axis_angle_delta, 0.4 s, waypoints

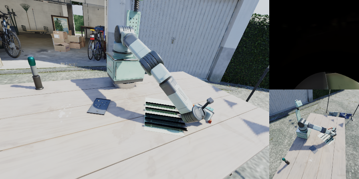R 545 340 45, -13 97 -19, -99 -13 0, 5. Camera 861 -373 451, -77 43 -47, 43 90 11

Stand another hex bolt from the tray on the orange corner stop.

position: 0.0 0.0 -0.1; rotation: -0.98 0.14 0.11 0.4; gripper: 1.7
